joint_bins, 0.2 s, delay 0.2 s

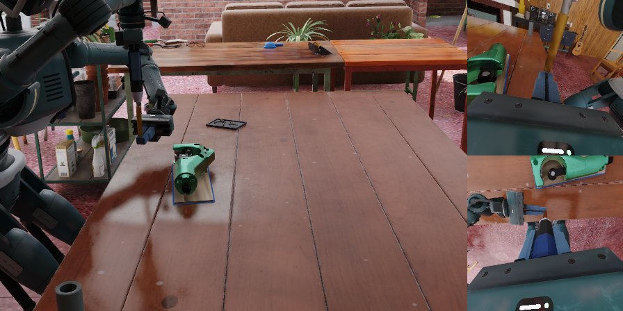R joints 126 16 -92 103 -54 90 -103, 332 1 265, 0 -1 -100, 16 -99 1, 31. L joints 78 52 -109 115 1 33 -120, 331 8 82, -17 -98 -13, -98 17 1, 4. Torso joints 266. Base. Camera 631 -1541 591, -3 94 -34, 100 2 -2

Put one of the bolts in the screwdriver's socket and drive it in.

121 129 136 129 122 134 89 0 128 128 128 128 128 128 128 0 128 128 128 128
